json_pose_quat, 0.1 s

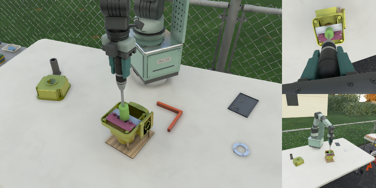R 299 365 349, 0 0 -100, -53 85 0, 36. Camera 514 995 810, -32 -69 -65, -91 42 0
{"arm": {"position": [0.299, 0.365, 0.349], "rotation": [0.002, -0.275, 0.961, 0.001], "gripper": 0.036}}

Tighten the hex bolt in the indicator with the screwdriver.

{"arm": {"position": [0.296, 0.365, 0.349], "rotation": [0.002, -0.338, 0.941, 0.001], "gripper": 0.000}}
